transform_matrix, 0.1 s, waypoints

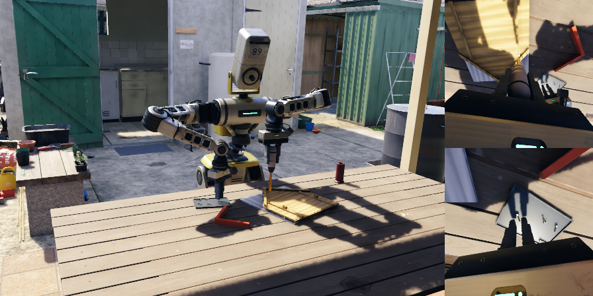R 292 -224 30, 0 0 -100, 50 -87 0, 12. L 421 -56 205, 0 0 -100, 0 -100 0, 32. Base. Camera 1786 -891 666, -88 40 -25, 41 91 3
right matrix: 0.866 0.499 -0.002 0.292 0.499 -0.866 0.000 -0.224 -0.002 -0.001 -1.000 0.030; gripper: 0.012
left matrix: 1.000 0.000 0.001 0.421 0.000 -1.000 -0.001 -0.056 0.001 0.001 -1.000 0.205; gripper: 0.032
base: 0.000 0.000 0.000

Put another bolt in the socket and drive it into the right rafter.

right matrix: 0.859 0.512 0.001 0.291 0.512 -0.859 0.005 -0.226 0.004 -0.004 -1.000 0.020; gripper: 0.011
left matrix: 1.000 -0.002 0.000 0.421 -0.002 -1.000 -0.007 -0.056 0.000 0.007 -1.000 0.206; gripper: 0.022
